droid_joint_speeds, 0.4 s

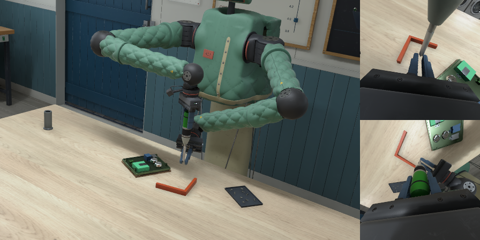R joints 89 13 -93 105 88 -87 -57, 640 175 253, 0 0 -100, -51 -86 0, 37. L joints 82 37 -126 130 7 -102 -51, 630 172 81, 82 30 -49, 34 -94 1, 11. Torso joints 711. Base. Camera 2083 1066 898, -79 -51 -35, -57 82 9

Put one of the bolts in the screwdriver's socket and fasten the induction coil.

[0.00, 0.01, 0.00, 0.01, 0.01, 0.00, 0.00, 0.76, -0.05, 0.00, 0.02, 0.06, -0.02, -0.08, 0.07, 0.90, 0.000, 0.000, 0.000, 0.000]
